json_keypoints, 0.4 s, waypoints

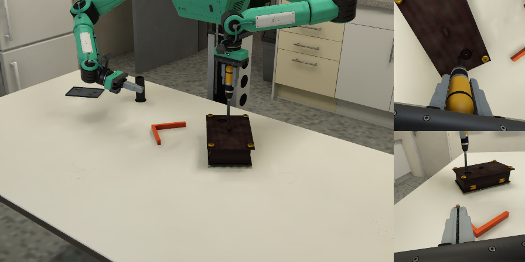R 543 32 143, -34 91 -24, 93 37 9, 2. L 451 377 228, 0 0 -100, 0 -100 0, 30. Base. Camera 1821 1258 860, -71 -53 -45, -60 80 1
{"right": {"points": [583.4, -76.9, 171.7, 532.9, 28.5, 142.4, 553.0, 36.4, 144.3]}, "left": {"points": [451.0, 377.2, 348.2, 451.2, 351.8, 228.3, 451.2, 401.8, 228.2]}, "base": [0.0, 0.0, 0.000]}

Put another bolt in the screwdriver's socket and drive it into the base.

{"right": {"points": [587.4, 11.8, 153.7, 537.1, 120.5, 141.4, 555.9, 127.3, 141.5]}, "left": {"points": [452.6, 379.2, 343.7, 452.6, 358.3, 223.8, 452.5, 398.4, 223.5]}, "base": [-0.1, -0.6, 0.000]}
